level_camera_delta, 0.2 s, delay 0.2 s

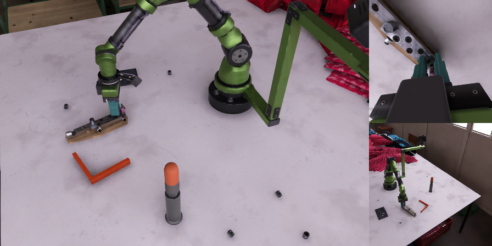R -244 813 895, -2 100 0, -5 0 100, 18. Camera 858, -1 70 71, 100 1 0

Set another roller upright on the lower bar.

R500483501500500500500
